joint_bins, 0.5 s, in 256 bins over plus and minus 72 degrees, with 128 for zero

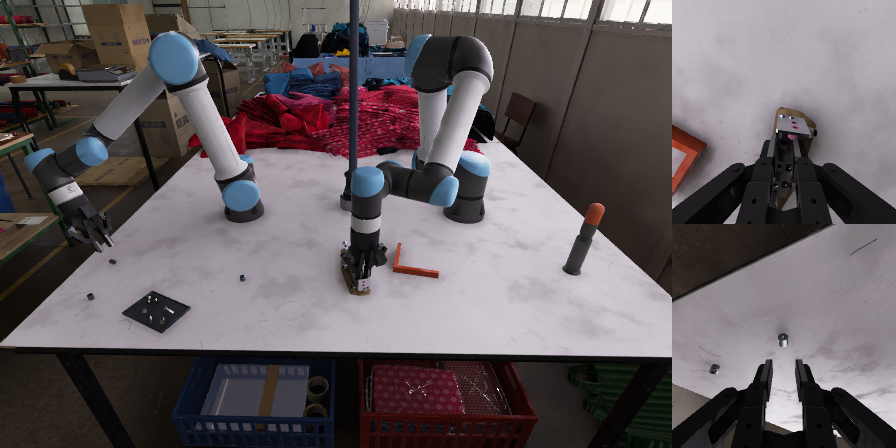R joints -72 15 114 109 75 -144, 378 -772 77, 15 39 -91, -93 36 0, 26. L joints 29 23 107 131 90 55, 486 24 58, 0 -1 -100, 43 -91 1, 15. Camera 1267 -17 686, -85 -3 -52, -3 100 -1

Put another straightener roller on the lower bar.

128 130 130 133 128 129 77 128 128 128 128 128 128 65
